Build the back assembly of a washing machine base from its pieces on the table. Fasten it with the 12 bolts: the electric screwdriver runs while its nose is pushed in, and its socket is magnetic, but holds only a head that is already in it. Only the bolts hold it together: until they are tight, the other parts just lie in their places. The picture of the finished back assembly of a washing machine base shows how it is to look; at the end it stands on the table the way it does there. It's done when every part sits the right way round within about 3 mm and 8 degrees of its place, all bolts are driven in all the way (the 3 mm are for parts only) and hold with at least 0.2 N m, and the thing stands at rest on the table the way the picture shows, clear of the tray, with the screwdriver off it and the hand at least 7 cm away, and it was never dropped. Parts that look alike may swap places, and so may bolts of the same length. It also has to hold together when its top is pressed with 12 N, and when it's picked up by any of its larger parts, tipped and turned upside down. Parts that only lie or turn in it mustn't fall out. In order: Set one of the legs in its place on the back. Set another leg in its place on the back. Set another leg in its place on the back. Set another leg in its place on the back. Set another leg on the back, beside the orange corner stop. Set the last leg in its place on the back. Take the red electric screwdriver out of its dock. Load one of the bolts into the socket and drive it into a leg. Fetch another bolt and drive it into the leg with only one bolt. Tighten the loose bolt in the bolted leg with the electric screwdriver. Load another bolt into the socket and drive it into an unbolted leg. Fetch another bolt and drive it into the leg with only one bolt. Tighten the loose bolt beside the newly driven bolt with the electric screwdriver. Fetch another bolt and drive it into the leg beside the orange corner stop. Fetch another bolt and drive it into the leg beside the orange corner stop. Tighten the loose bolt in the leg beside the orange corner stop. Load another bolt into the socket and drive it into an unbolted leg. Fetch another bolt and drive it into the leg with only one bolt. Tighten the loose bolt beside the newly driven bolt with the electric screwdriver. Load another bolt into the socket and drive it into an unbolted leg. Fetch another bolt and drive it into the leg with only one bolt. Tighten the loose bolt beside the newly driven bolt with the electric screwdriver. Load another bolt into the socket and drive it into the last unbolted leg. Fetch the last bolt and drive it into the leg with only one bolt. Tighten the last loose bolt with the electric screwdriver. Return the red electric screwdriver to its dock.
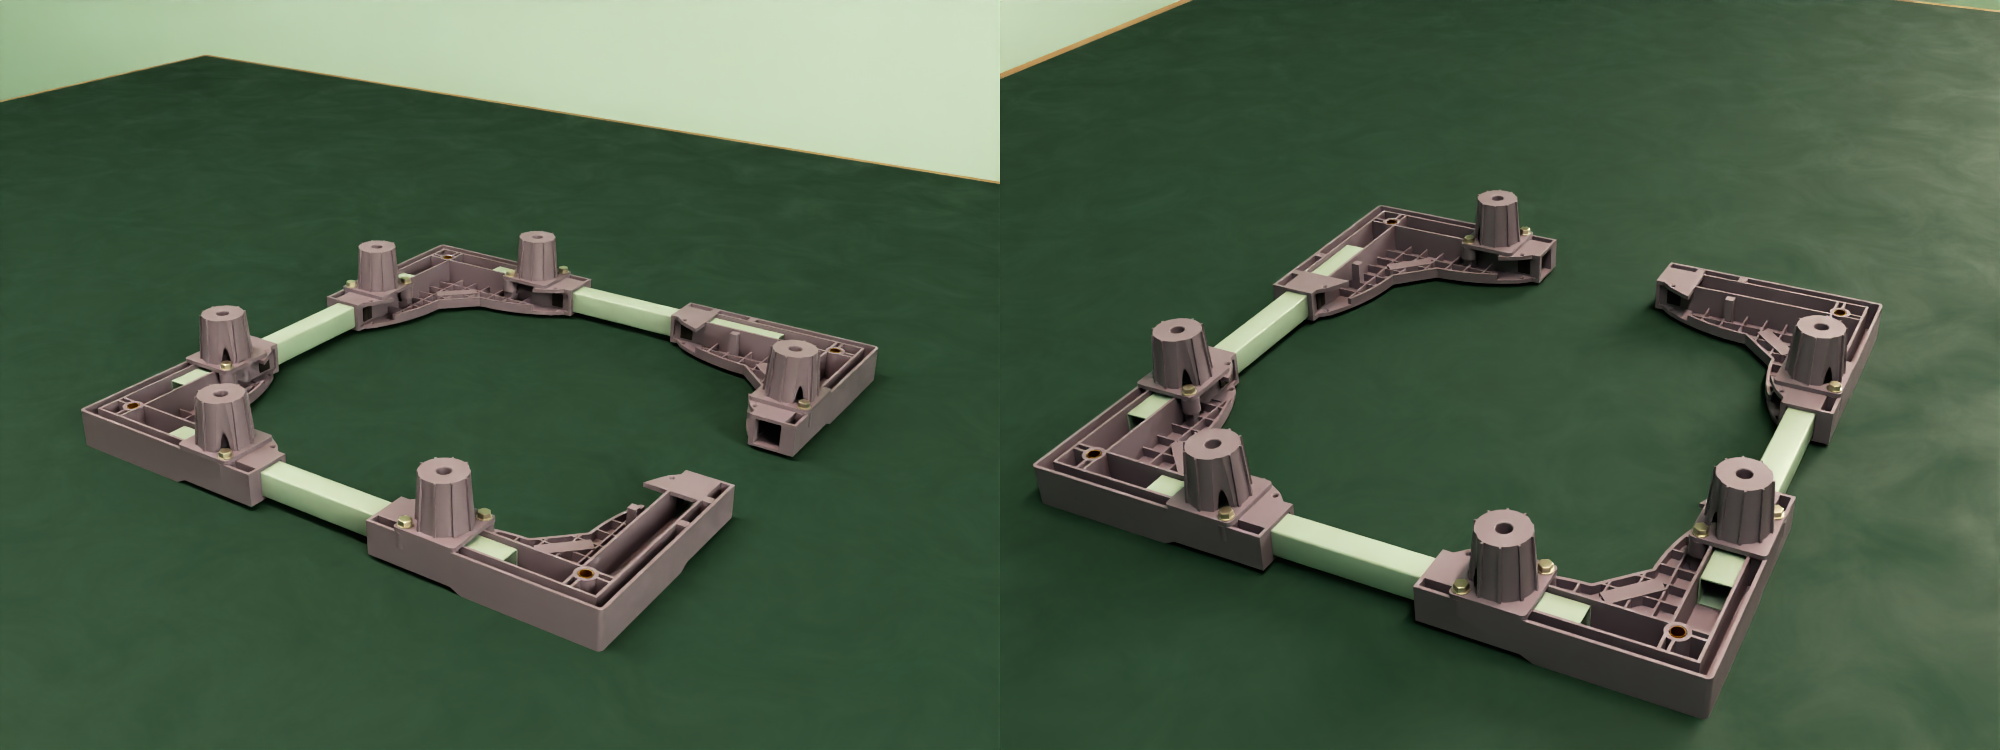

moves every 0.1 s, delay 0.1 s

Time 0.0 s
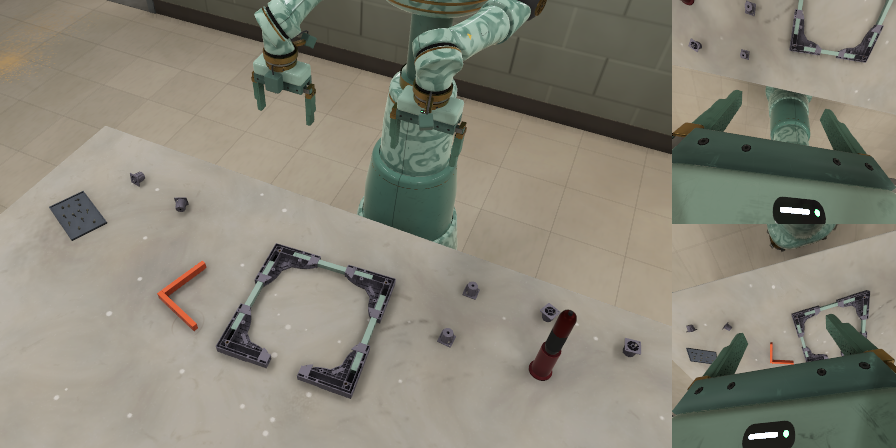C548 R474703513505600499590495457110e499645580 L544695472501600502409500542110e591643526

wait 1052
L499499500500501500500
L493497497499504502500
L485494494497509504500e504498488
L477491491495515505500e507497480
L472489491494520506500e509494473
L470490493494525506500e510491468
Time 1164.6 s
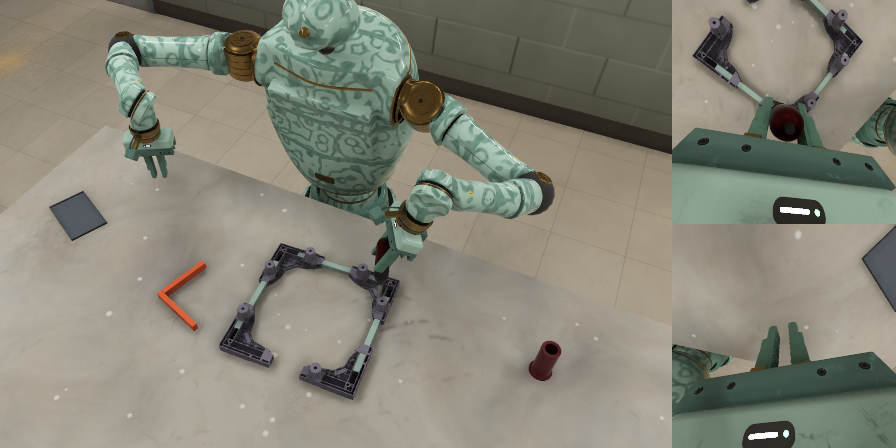C548 R390759524496600499400496491015e366713592 L523746444457590497491500600031e605726475

hold
L500504500
hold
hold
hold
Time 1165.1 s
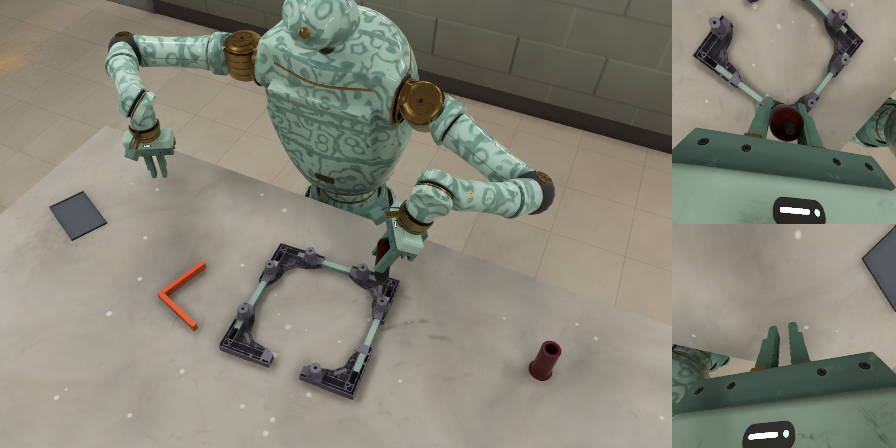C548 R390759524496600499400496491015e366713592 L523746444457590497491500600031e606727476

hold
L500505500
hold
hold
hold
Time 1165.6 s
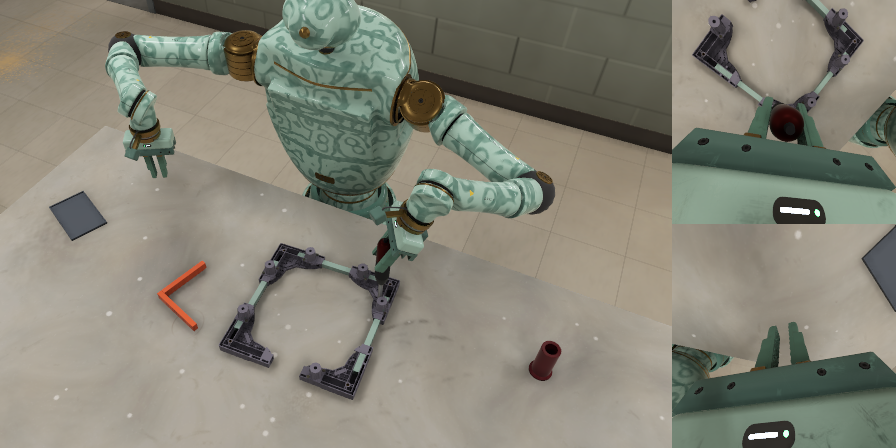C548 R390759524496600499400496491015e366713592 L524746444458591497491499600031e606726476

hold
hold
L498505499
hold
hold
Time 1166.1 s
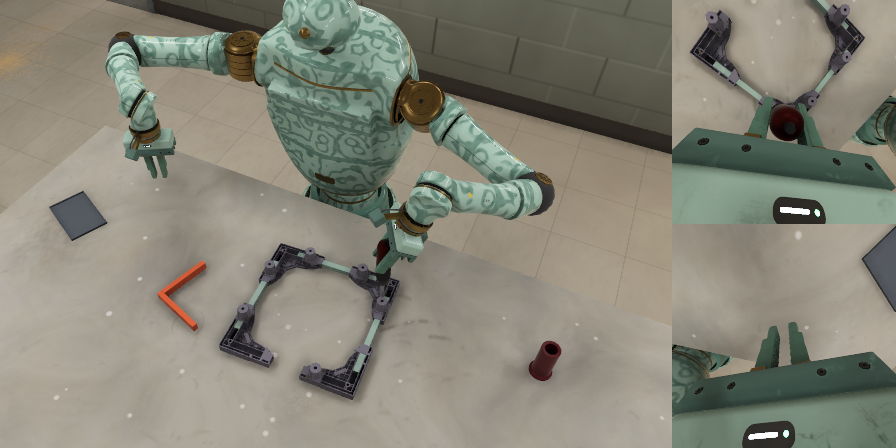C548 R390759524496600499400496491015e366713592 L524747444459591498491499600031e605727475

hold
hold
hold
hold
hold
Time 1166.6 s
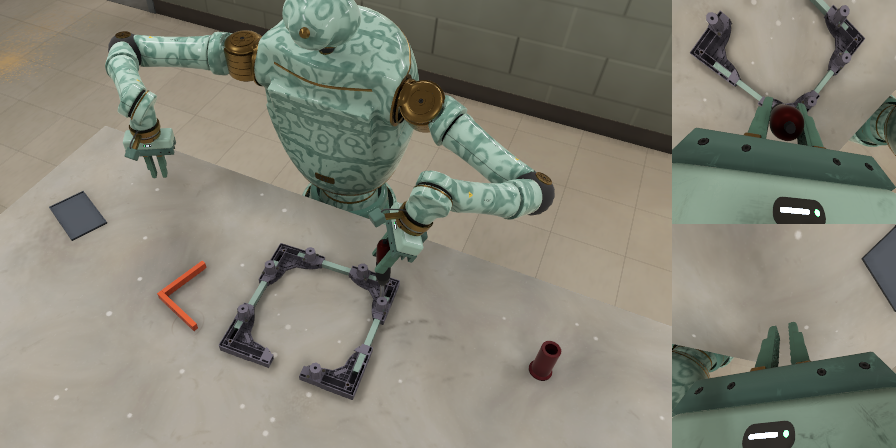C548 R390759524496600499400496491015e366713592 L524747444459591498491499600031e605727475

hold
hold
L499499499
L499496500
hold
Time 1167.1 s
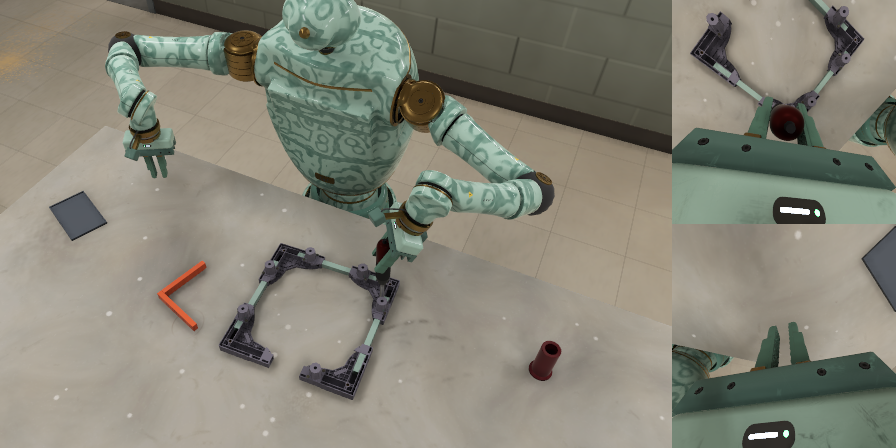C548 R390759524496600499400496491015e366713592 L524747444459591498491499600031e605726475

L500498500
hold
hold
hold
hold
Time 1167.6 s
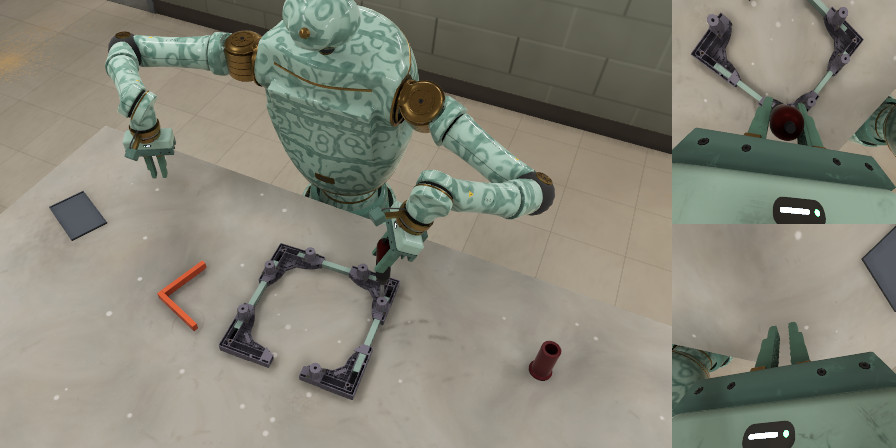C548 R390759524496600499400496491015e366713592 L524747444458591498491499600031e605726475

hold
hold
L499499500
L499501500
L499503500
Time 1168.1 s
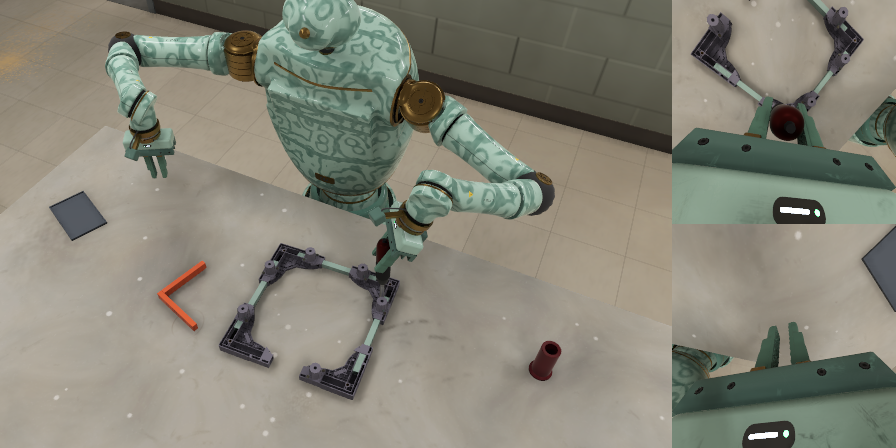C548 R390759524496600499400496491015e366713592 L524747444459591498491499600031e605726475

L499504500
hold
hold
L499502500
hold
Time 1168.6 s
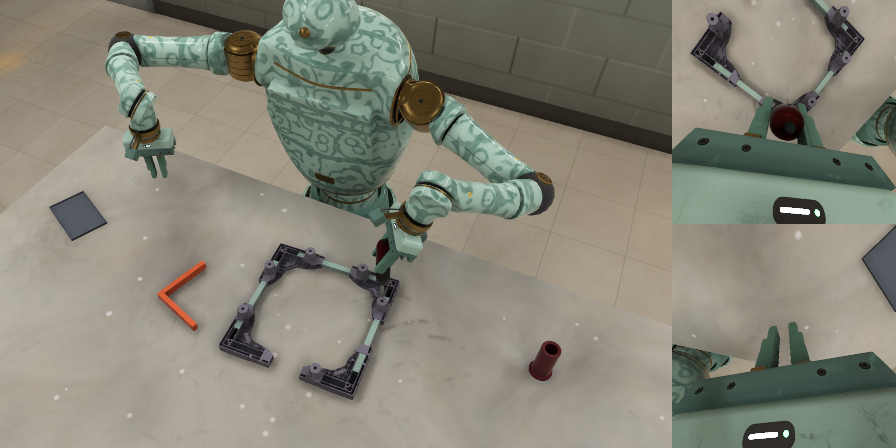C548 R390759524496600499400496491015e366713592 L524747444459591497491499600031e605727475

hold
hold
hold
hold
L499500500
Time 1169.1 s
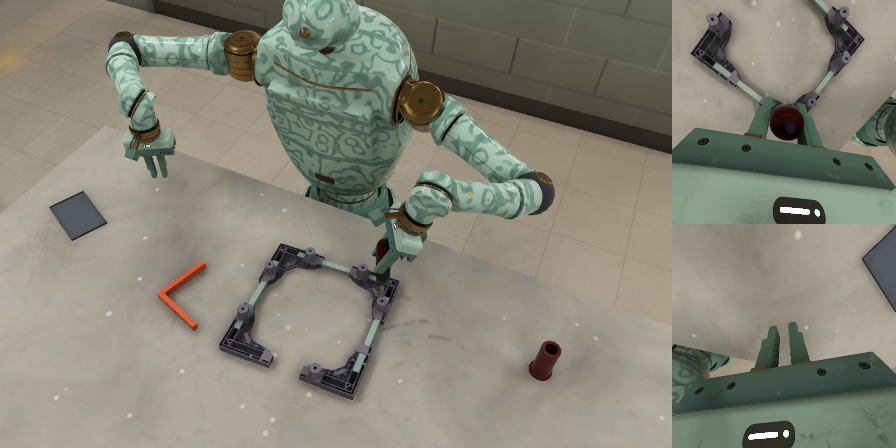C548 R390759524496600499400496491015e366713592 L524747444459591497491499600031e605727475

L499497500
L499497500
hold
L500498501
hold
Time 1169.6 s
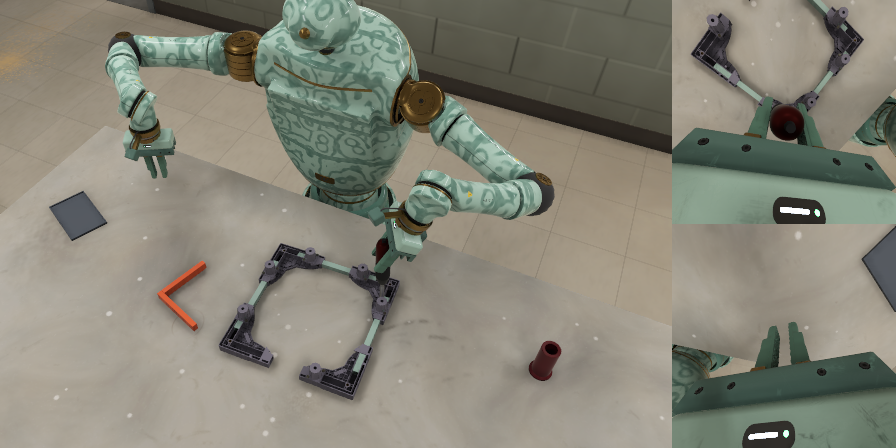C548 R390759524496600499400496491015e366713592 L524747444459591497491499600031e605726475

hold
hold
hold
hold
hold
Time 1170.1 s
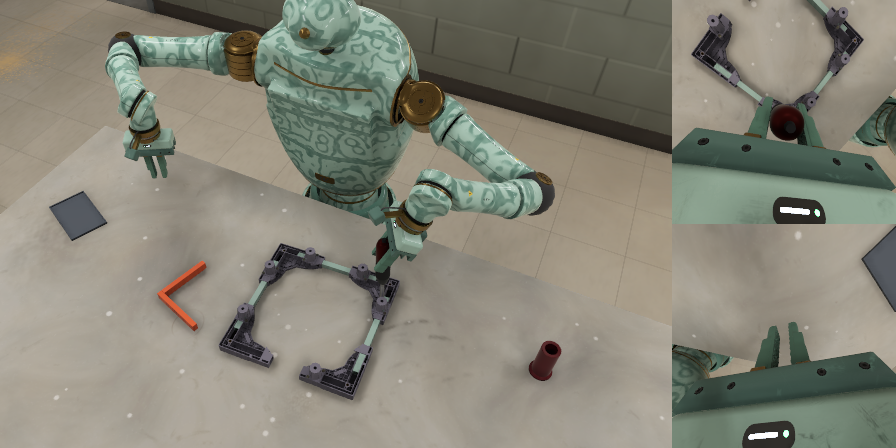C548 R390759524496600499400496491015e366713592 L524747444459591497491499600031e605726475

L499500500
L499502499
L499503499
L499504499
L499504500
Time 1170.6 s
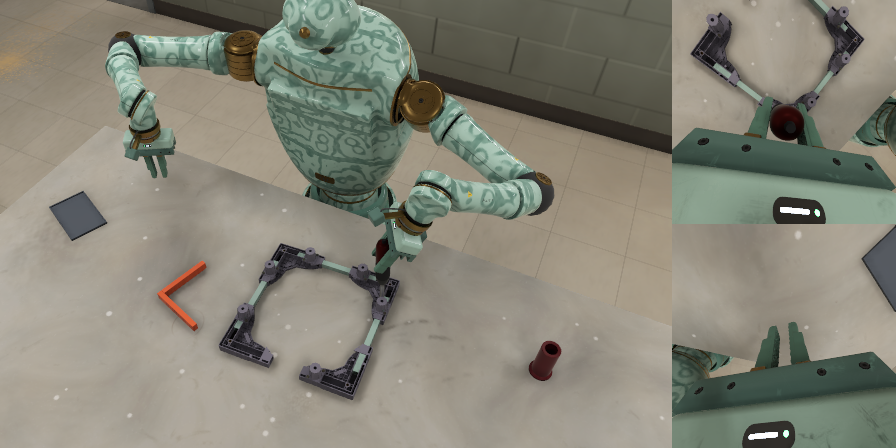C548 R390759524496600499400496491015e366713592 L523747444459591498491499600031e605727475

hold
hold
hold
hold
hold
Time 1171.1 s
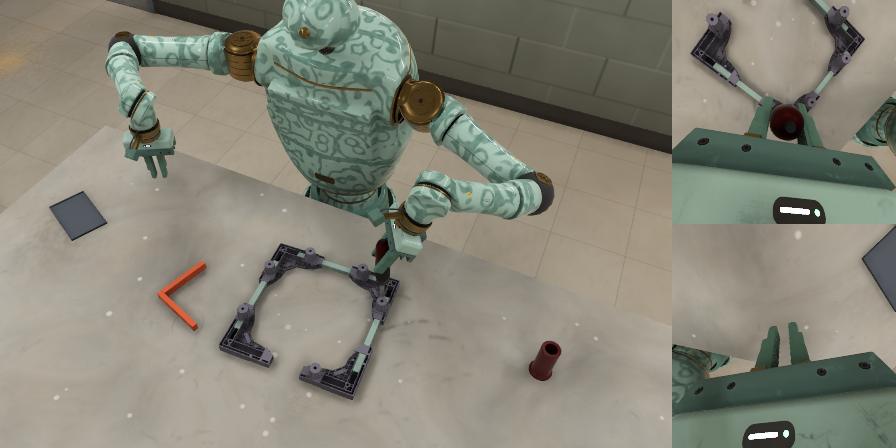C548 R390759524496600499400496491015e366713592 L523748444459591497491499600031e605727475

L500502500
L500501500
L500499500
L499496500
hold
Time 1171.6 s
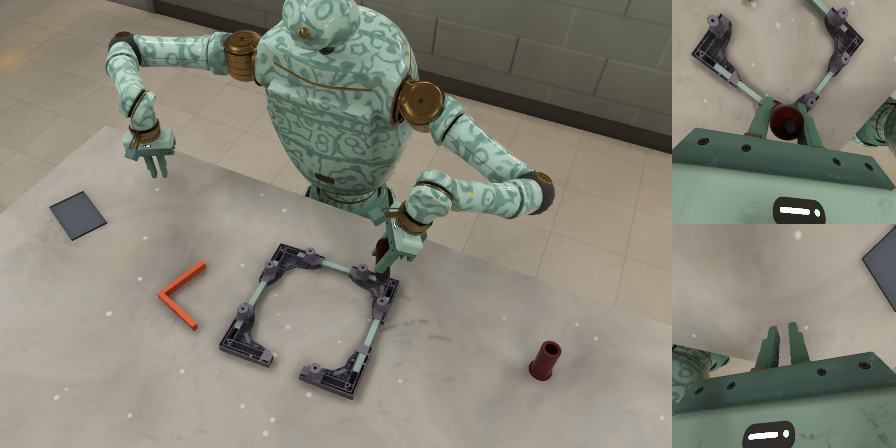C548 R390759524496600499400496491015e366713592 L523747444458591497491499600031e605726475

hold
hold
hold
hold
hold
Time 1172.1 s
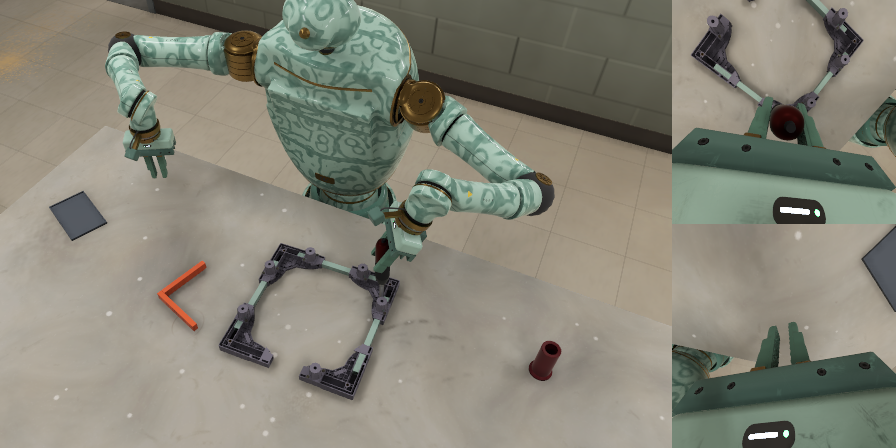C548 R390759524496600499400496491015e366713592 L523747444458591497491499600031e605726475

hold
hold
hold
hold
hold
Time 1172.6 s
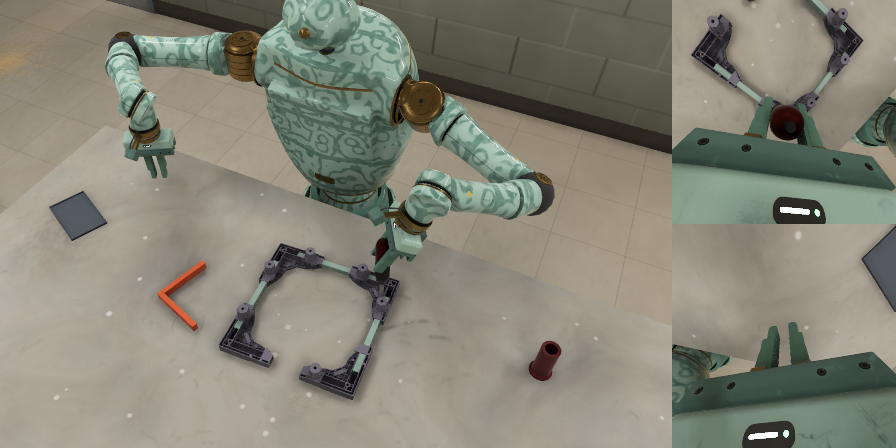C548 R390759524496600499400496491015e366713592 L523747444458591497491499600031e605726475

hold
hold
hold
hold
hold
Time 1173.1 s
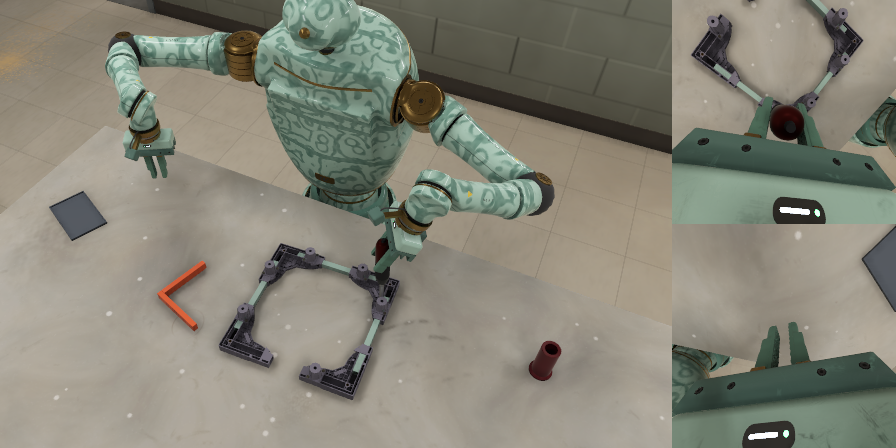C548 R390759524496600499400496491015e366713592 L523747444458591497491499600031e605726475

hold
hold
hold
hold
hold
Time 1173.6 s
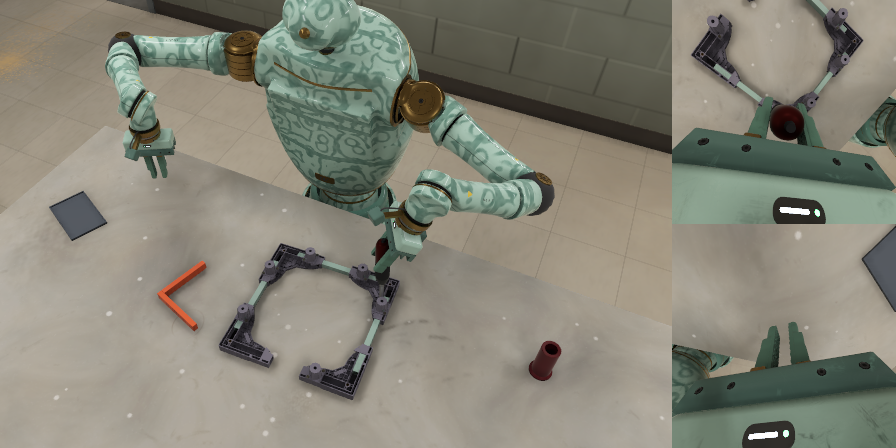C548 R390759524496600499400496491015e366713592 L523747444458591497491499600031e605726475

hold
hold
hold
hold
hold
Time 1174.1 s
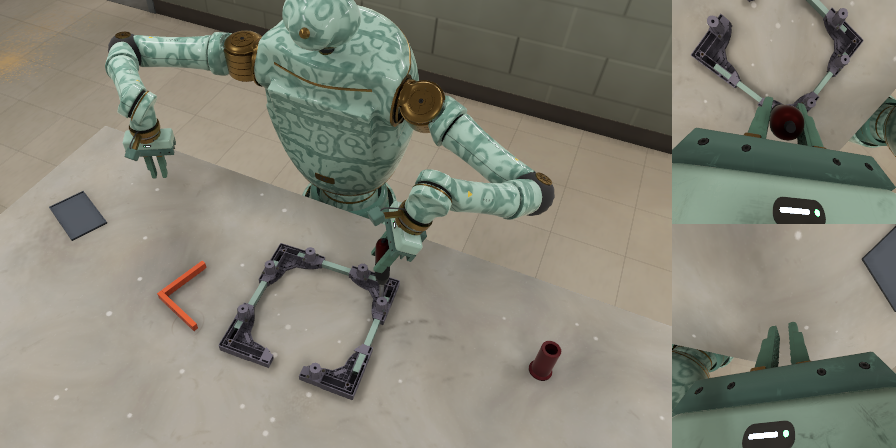C548 R390759524496600499400496491015e366713592 L523747444458591497491499600031e605726475

hold
hold
hold
hold
hold
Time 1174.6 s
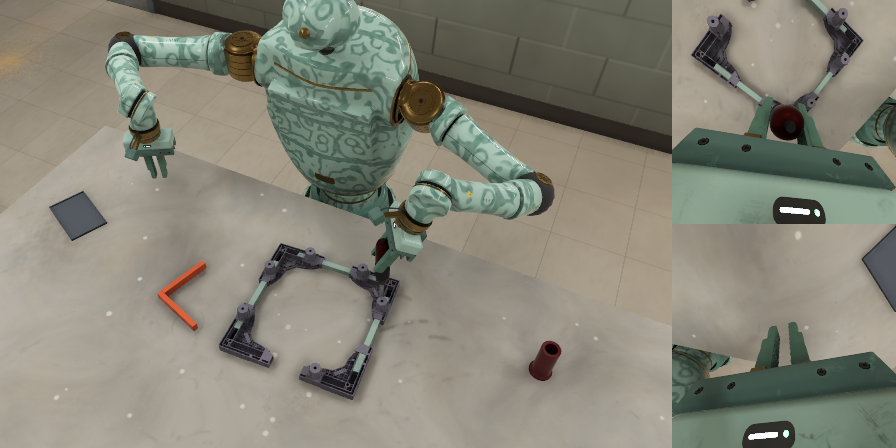C548 R390759524496600499400496491015e366713592 L523747444458591497491499600031e605726475

hold
hold
hold
hold
hold
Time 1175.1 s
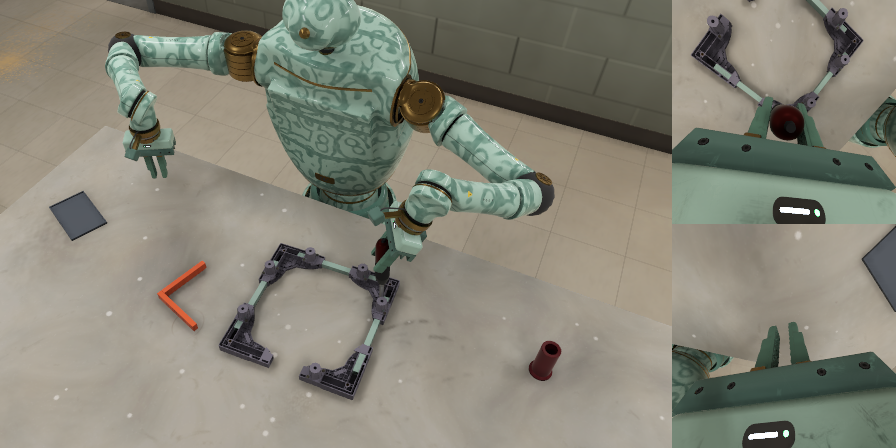C548 R390759524496600499400496491015e366713592 L523747444458591497491499600031e605726475

hold
hold
hold
hold
hold
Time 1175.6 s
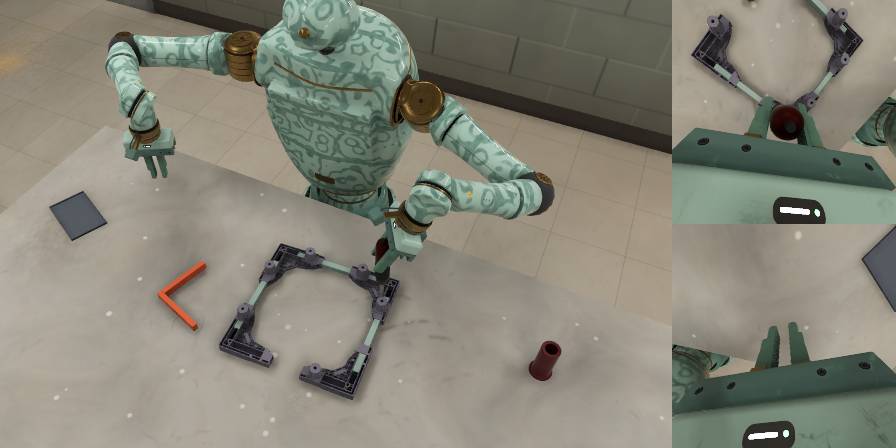C548 R390759524496600499400496491015e366713592 L523747444458591497491499600031e605726475

hold
hold
hold
hold
hold
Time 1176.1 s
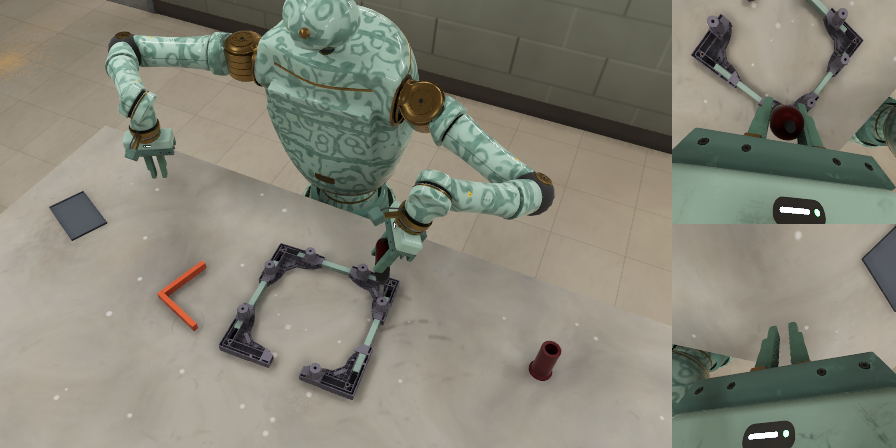C548 R390759524496600499400496491015e366713592 L523747444458591497491499600031e605726475

hold
hold
hold
hold
hold
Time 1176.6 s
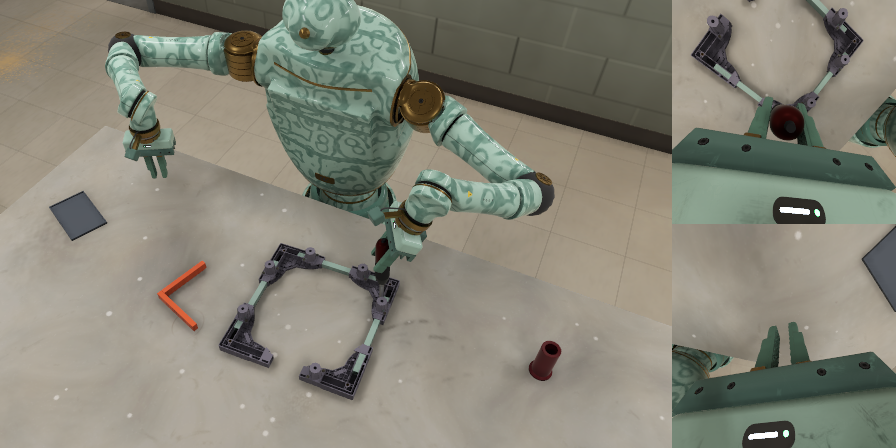C548 R390759524496600499400496491015e366713592 L523747444458591497491499600031e605726475

hold
hold
hold
hold
hold
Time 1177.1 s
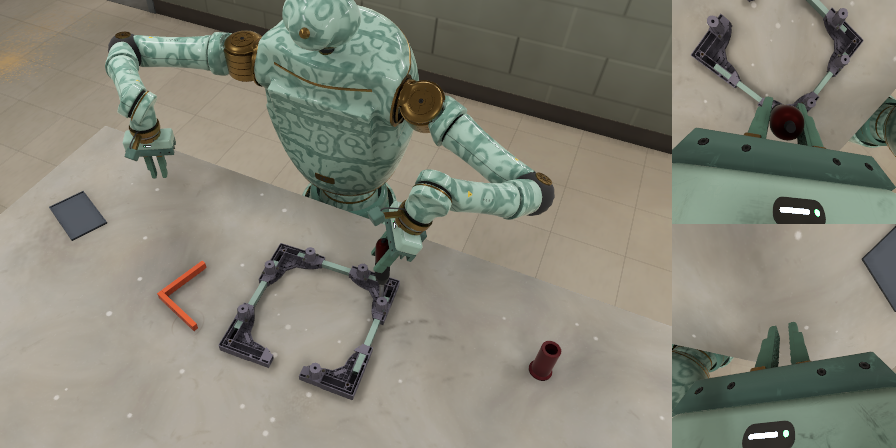C548 R390759524496600499400496491015e366713592 L523747444458591497491499600031e605726475

hold
hold
hold
hold
hold
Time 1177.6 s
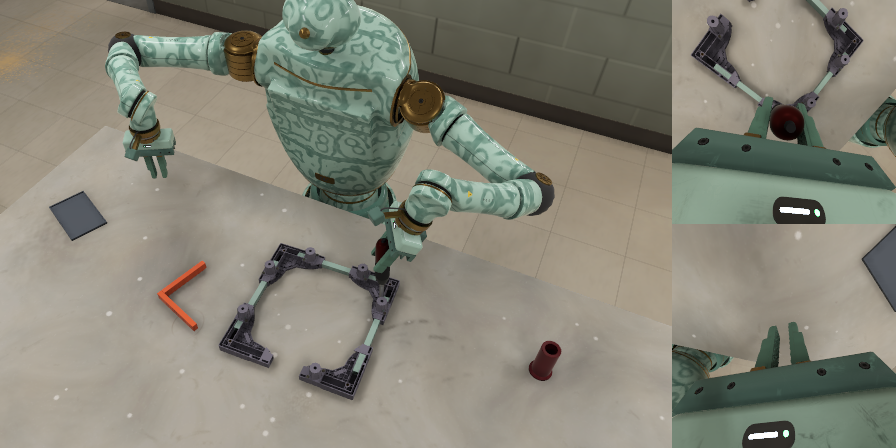C548 R390759524496600499400496491015e366713592 L523747444458591497491499600031e605726475

hold
hold
hold
hold
hold
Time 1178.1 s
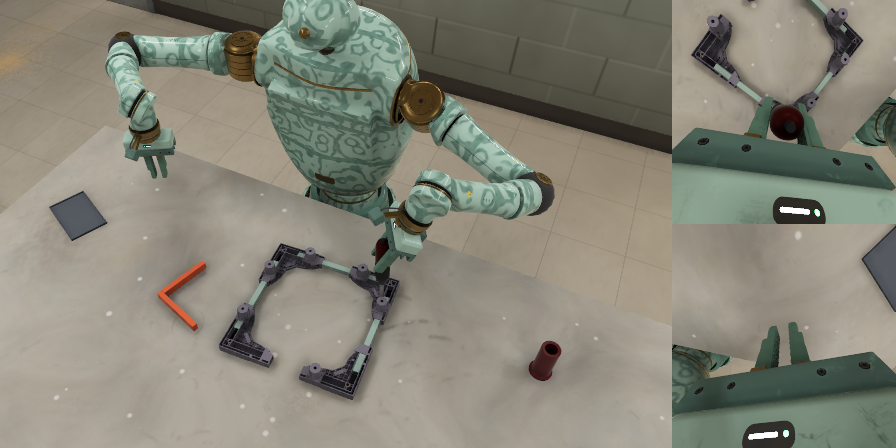C548 R390759524496600499400496491015e366713592 L523747444458591497491499600031e605726475

hold
hold
hold
hold
hold
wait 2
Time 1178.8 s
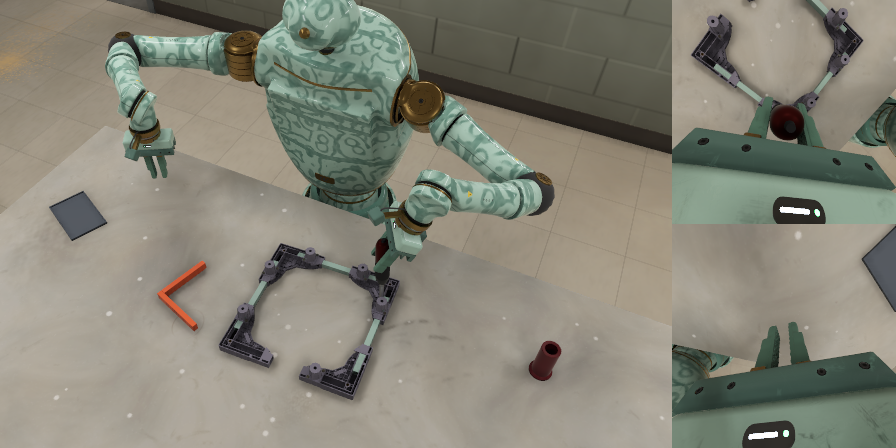C548 R390759524496600499400496491015e366713592 L523747444458591497491499600031e605726475

hold
hold
hold
hold
hold
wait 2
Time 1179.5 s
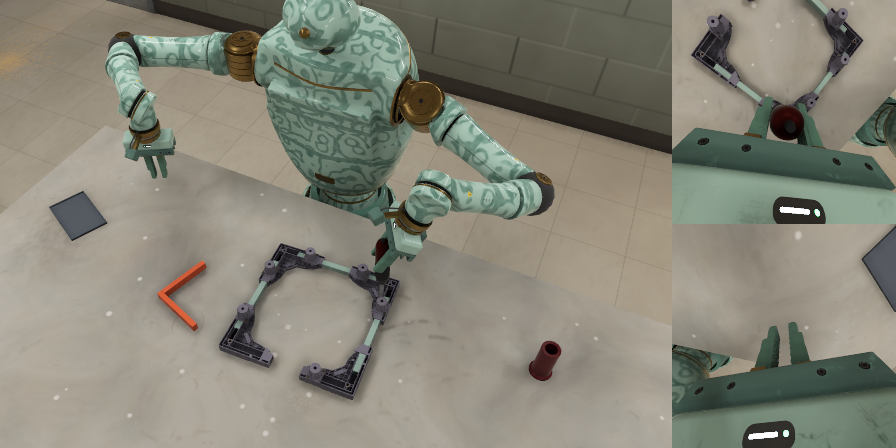C548 R390759524496600499400496491015e366713592 L523747444458591497491499600031e605726475

hold
hold
hold
hold
hold
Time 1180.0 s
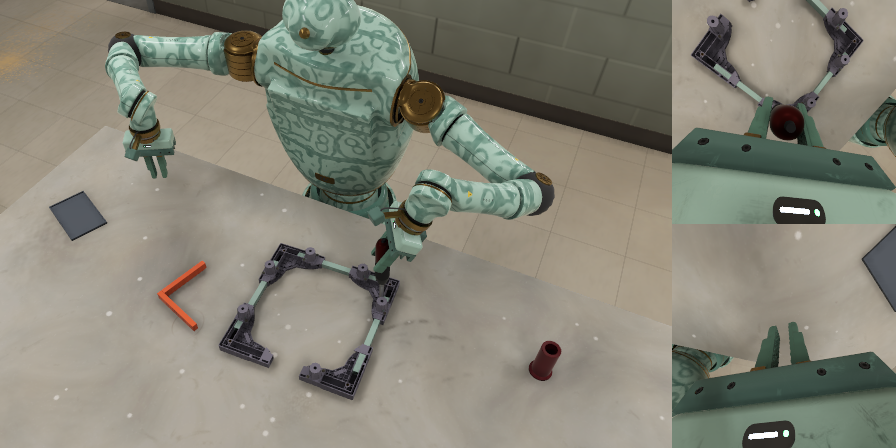C548 R390759524496600499400496491015e366713592 L523747444458591497491499600031e605726475

hold
hold
hold
hold
hold
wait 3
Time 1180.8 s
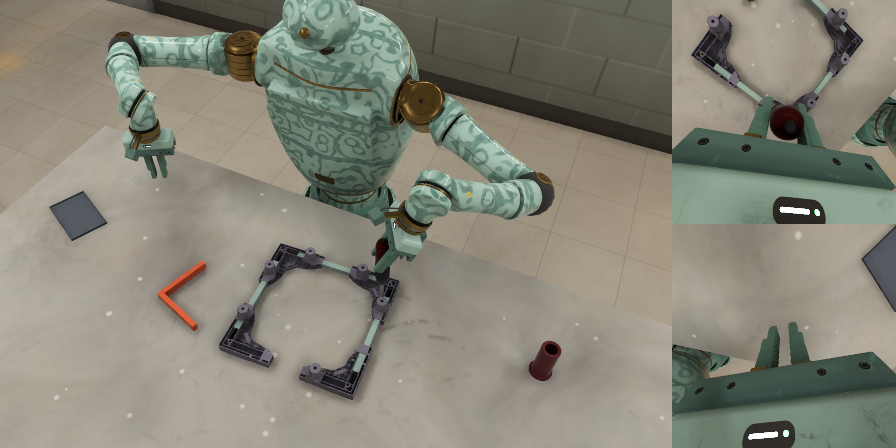C548 R390759524496600499400496491015e366713592 L523747444458591497491499600031e605726475

hold
hold
hold
hold
hold
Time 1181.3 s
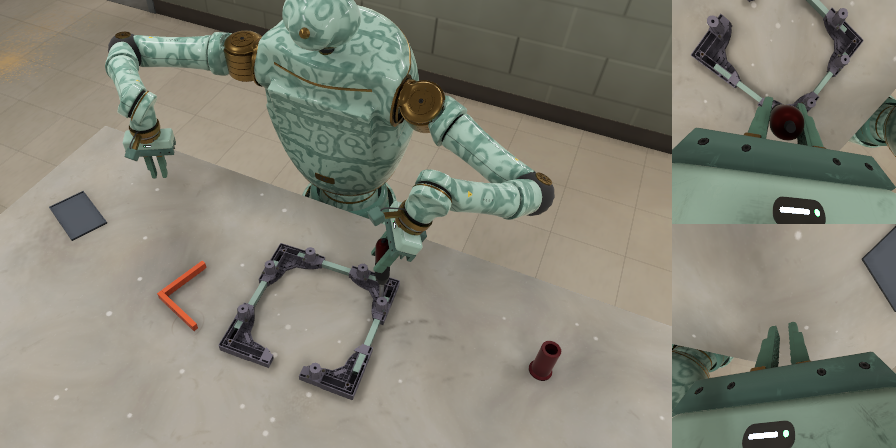C548 R390759524496600499400496491015e366713592 L523747444458591497491499600031e605726475

hold
hold
hold
hold
hold
hold
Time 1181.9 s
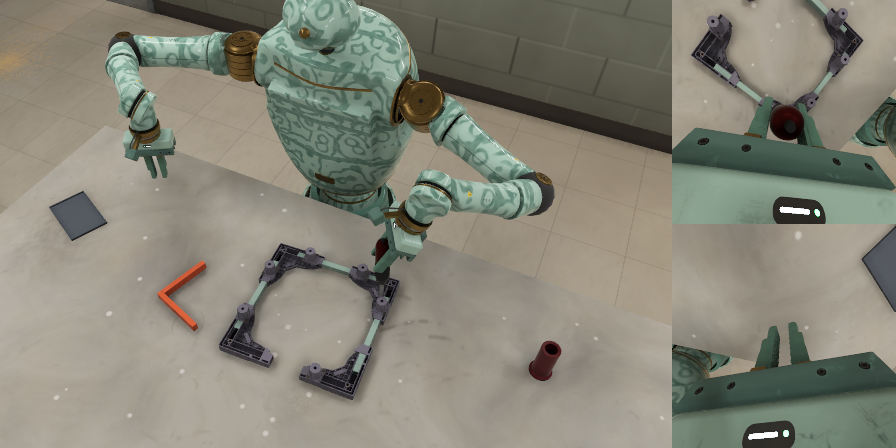C548 R390759524496600499400496491015e366713592 L523747444458591497491499600031e605726475

hold
hold
hold
hold
hold
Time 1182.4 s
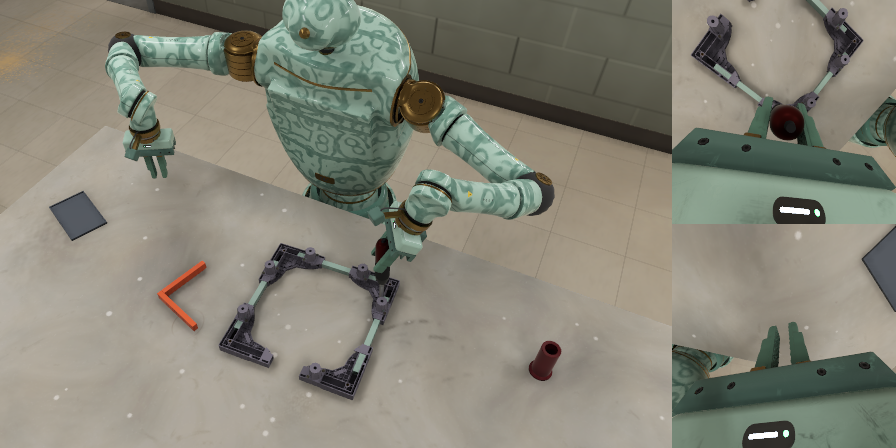C548 R390759524496600499400496491015e366713592 L523747444458591497491499600031e605726475

hold
hold
hold
hold
hold
hold
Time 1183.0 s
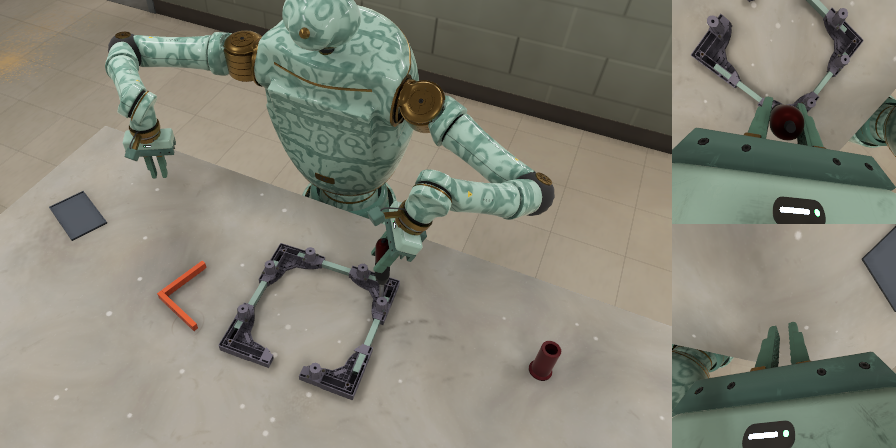C548 R390759524496600499400496491015e366713592 L523747444458591497491499600031e605726475

hold
hold
hold
hold
hold
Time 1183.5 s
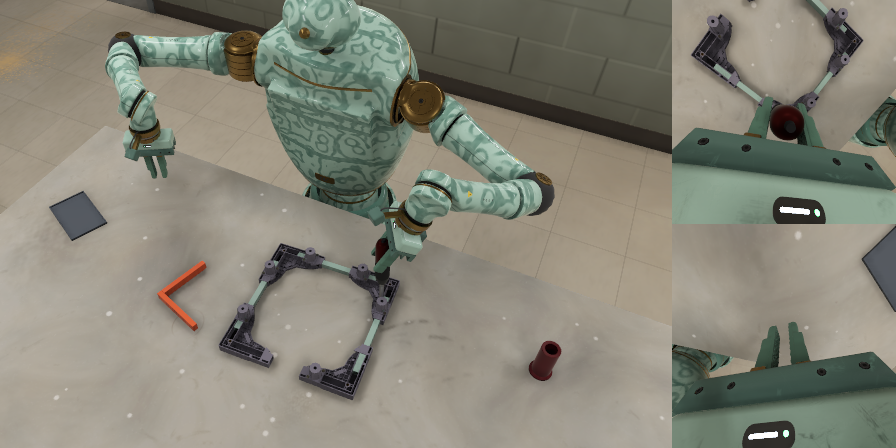C548 R390759524496600499400496491015e366713592 L523747444458591497491499600031e605726475

hold
hold
hold
hold
hold
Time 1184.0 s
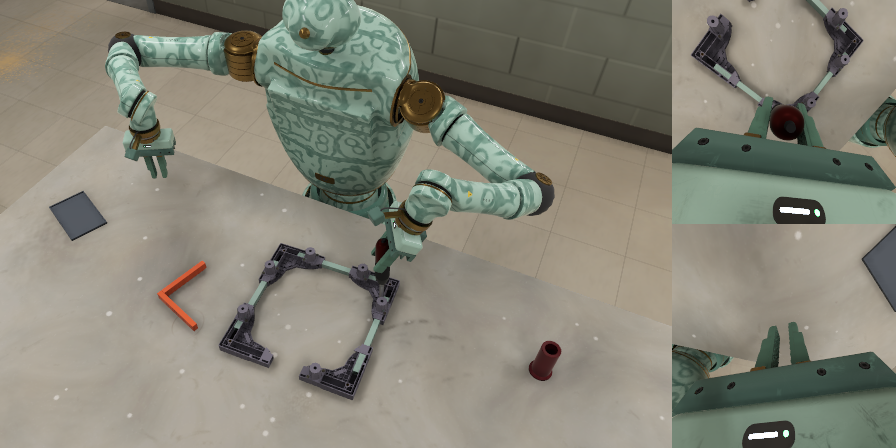C548 R390759524496600499400496491015e366713592 L523747444458591497491499600031e605726475

hold
hold
hold
hold
hold
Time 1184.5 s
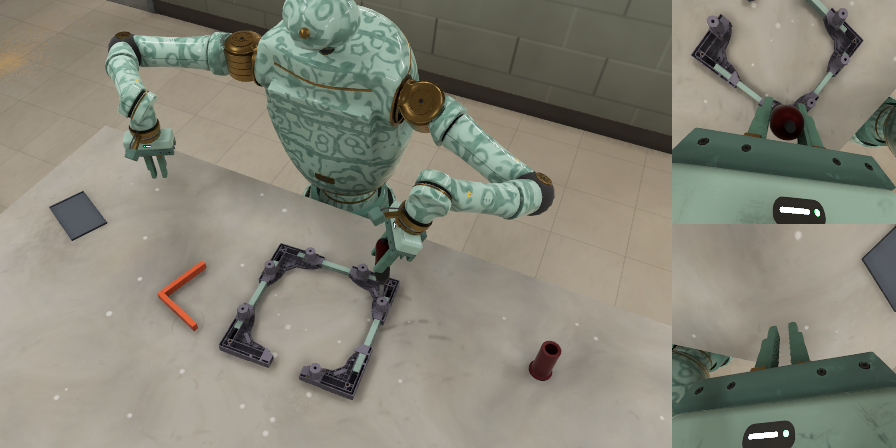C548 R390759524496600499400496491015e366713592 L523747444458591497491499600031e605726475

hold
hold
hold
hold
hold
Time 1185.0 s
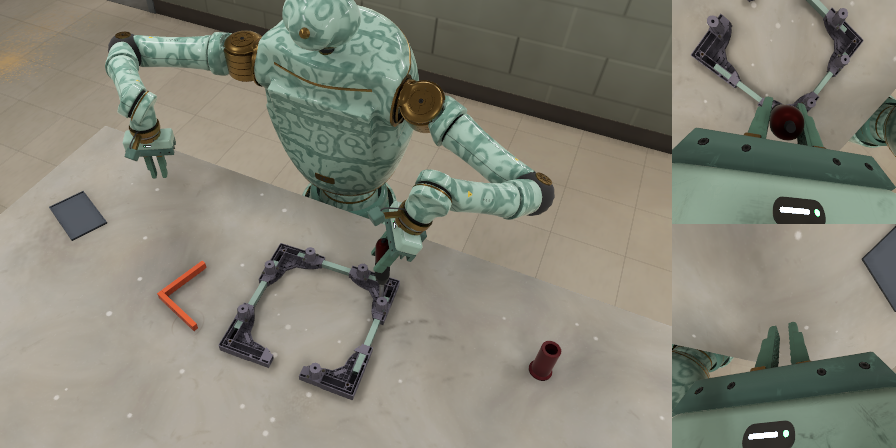C548 R390759524496600499400496491015e366713592 L523747444458591497491499600031e605726475

hold
hold
hold
hold
hold
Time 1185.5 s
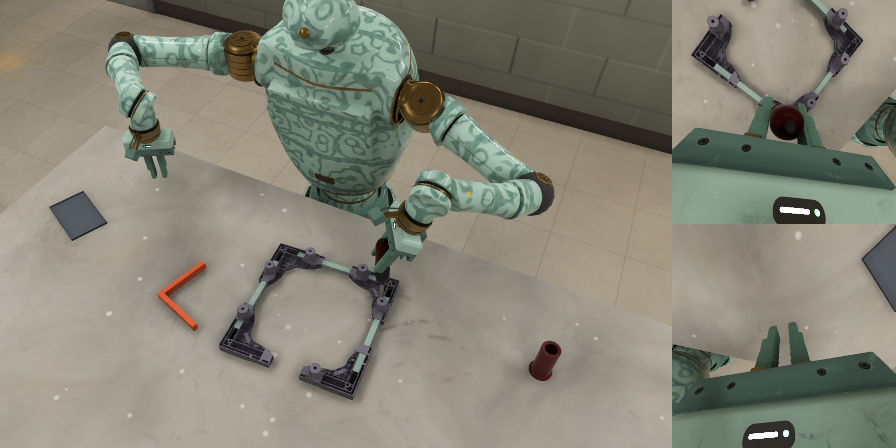C548 R390759524496600499400496491015e366713592 L523747444458591497491499600031e605726475

hold
hold
hold
hold
hold
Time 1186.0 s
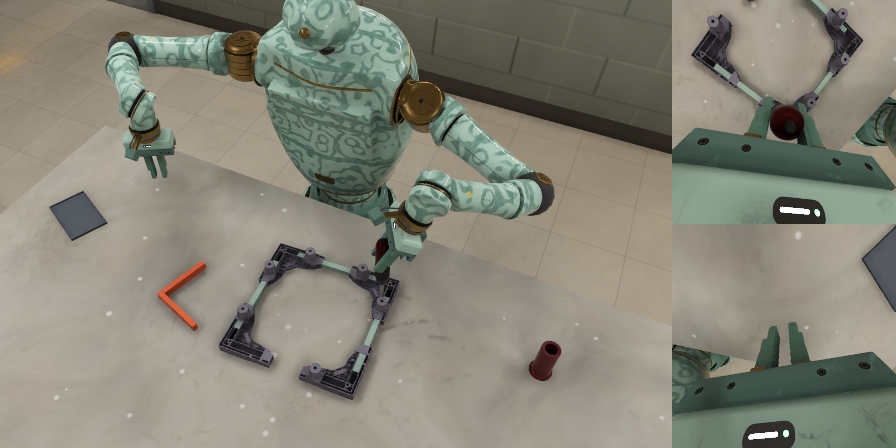C548 R390759524496600499400496491015e366713592 L523747444458591497491499600031e605726475

hold
hold
hold
L500498500499500500500
hold
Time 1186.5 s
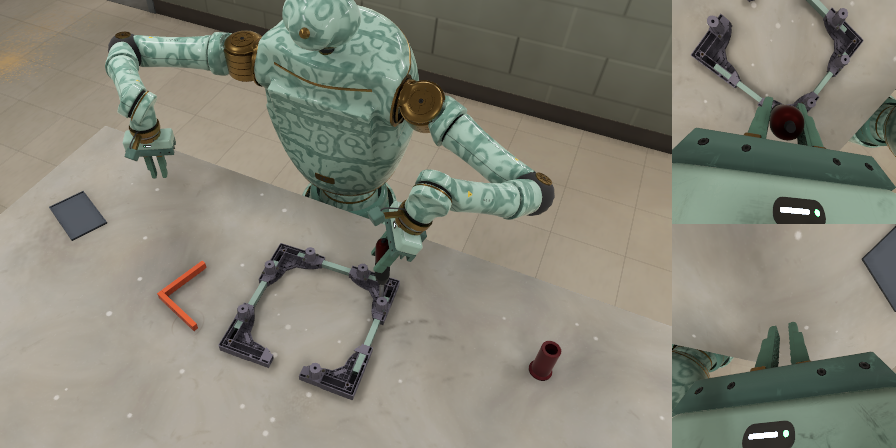C548 R390759524496600499400496491015e366713592 L523747444458591497491499600031e605726475

hold
hold
hold
hold
hold
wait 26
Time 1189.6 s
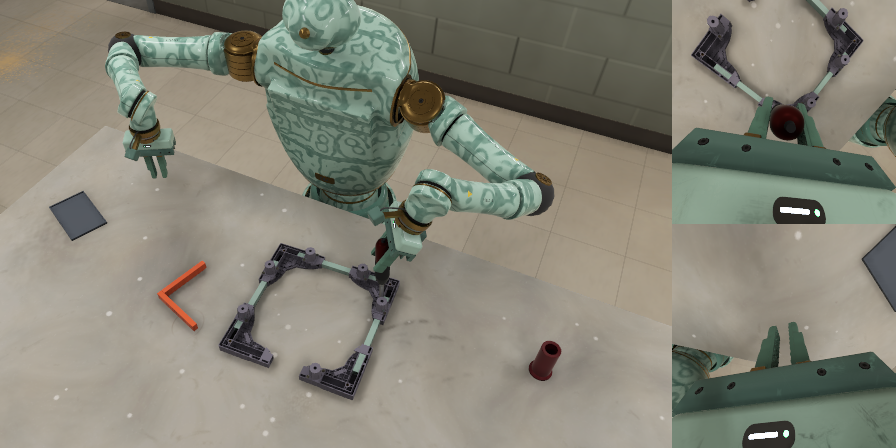C548 R390759524496600499400496491015e366713592 L523747444458591497491499600031e605726475

hold
hold
hold
hold
hold
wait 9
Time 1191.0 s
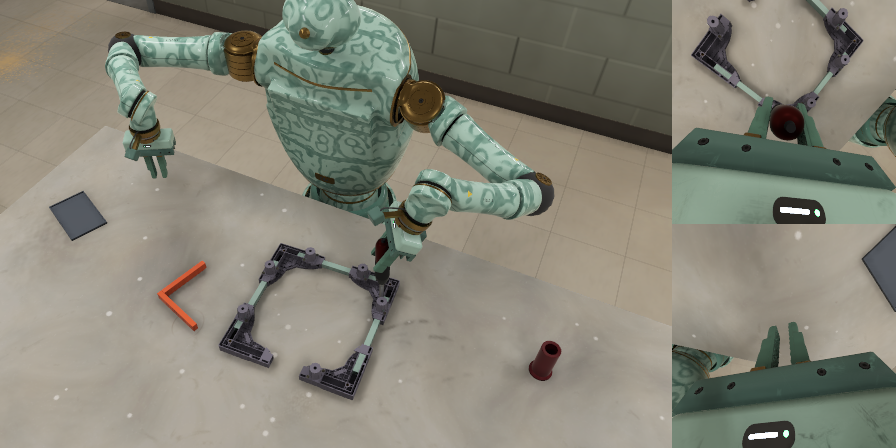C548 R390759524496600499400496491015e366713592 L523747444458591497491499600031e605726475

hold
hold
hold
hold
hold
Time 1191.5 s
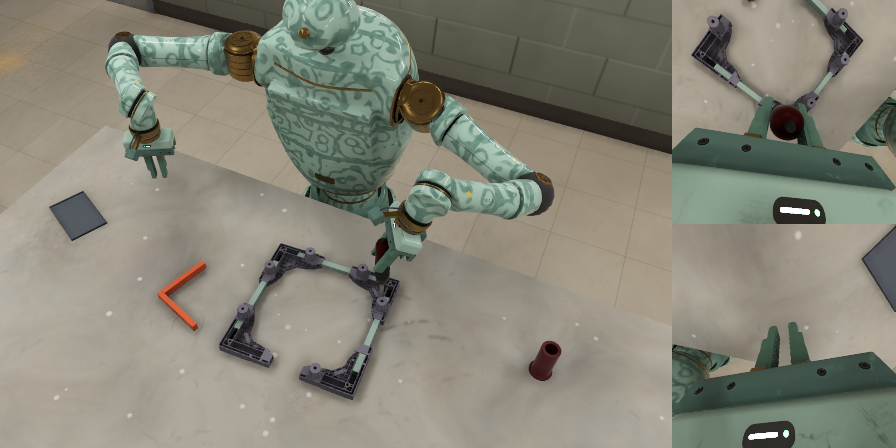C548 R390759524496600499400496491015e366713592 L523747444458591497491499600031e605726475

hold
hold
hold
hold
hold
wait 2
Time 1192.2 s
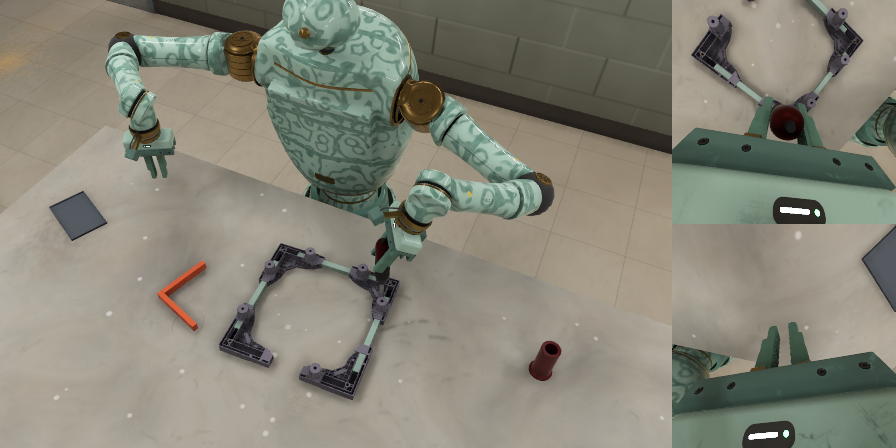C548 R390759524496600499400496491015e366713592 L523747444458591497491499600031e605726475

hold
hold
hold
hold
hold
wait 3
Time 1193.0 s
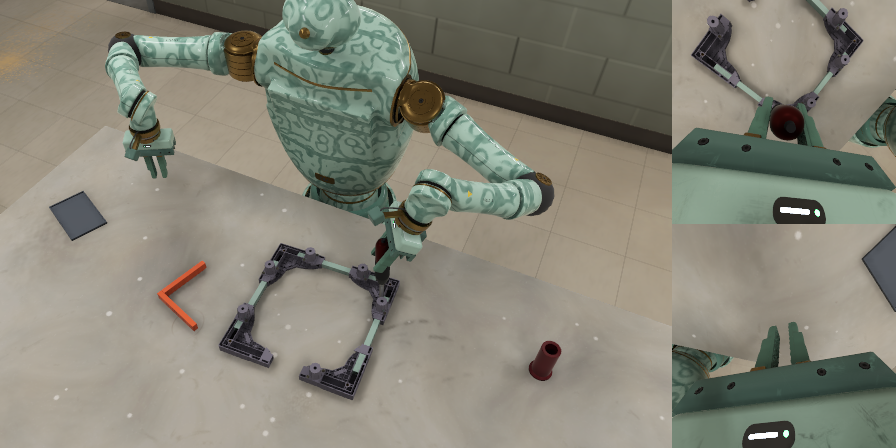C548 R390759524496600499400496491015e366713592 L523747444458591497491499600031e605726475

hold
hold
L500497500
L500494501499500501500
L500492501
L499491502499500502500
